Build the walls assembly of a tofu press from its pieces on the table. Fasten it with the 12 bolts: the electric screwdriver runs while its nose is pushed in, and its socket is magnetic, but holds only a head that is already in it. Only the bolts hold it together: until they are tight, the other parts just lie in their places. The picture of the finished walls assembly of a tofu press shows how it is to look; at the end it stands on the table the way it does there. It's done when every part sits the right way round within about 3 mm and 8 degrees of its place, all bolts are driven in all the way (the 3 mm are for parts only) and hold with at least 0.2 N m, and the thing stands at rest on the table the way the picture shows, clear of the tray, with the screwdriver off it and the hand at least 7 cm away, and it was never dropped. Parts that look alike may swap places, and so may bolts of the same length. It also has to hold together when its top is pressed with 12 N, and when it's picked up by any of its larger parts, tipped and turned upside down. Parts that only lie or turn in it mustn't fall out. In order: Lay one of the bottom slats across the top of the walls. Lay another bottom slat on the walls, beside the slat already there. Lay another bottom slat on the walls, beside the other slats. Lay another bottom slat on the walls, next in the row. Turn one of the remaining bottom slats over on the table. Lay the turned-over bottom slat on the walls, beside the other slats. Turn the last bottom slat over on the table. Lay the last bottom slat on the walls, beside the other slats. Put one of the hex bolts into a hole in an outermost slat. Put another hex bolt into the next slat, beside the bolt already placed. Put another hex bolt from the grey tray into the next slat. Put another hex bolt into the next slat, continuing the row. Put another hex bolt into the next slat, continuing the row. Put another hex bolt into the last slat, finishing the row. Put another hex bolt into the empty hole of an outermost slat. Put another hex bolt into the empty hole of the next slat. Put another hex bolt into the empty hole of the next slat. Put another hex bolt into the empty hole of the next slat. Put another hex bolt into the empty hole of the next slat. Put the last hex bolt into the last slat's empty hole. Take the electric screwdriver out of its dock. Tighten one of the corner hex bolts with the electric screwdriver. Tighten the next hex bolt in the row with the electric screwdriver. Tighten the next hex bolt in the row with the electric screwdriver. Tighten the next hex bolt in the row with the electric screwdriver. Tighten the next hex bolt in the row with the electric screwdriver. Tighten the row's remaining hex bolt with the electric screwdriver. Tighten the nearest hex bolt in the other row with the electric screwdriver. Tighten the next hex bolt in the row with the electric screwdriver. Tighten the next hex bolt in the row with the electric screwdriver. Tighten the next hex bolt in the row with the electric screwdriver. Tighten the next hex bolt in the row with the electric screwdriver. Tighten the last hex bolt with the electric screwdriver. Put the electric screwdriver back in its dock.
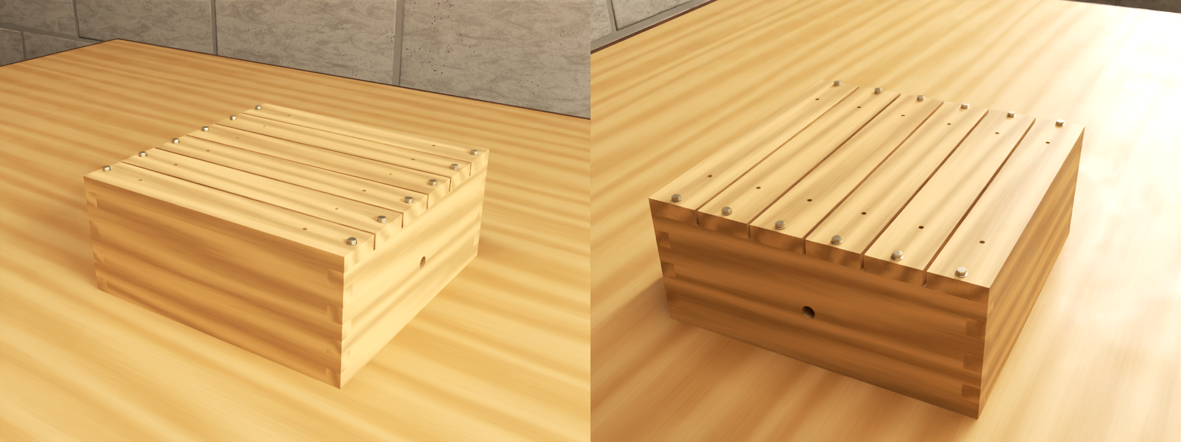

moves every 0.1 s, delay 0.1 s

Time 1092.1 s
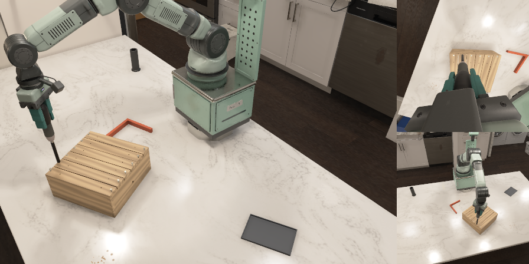C538 R386663465502600500517500598034e451580506

hold
hold
hold
R500506500
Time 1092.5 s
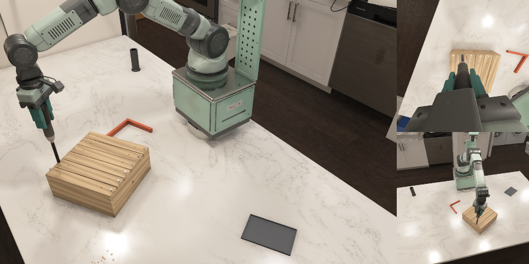C538 R386663465502600500517500598034e451580506

hold
hold
hold
hold
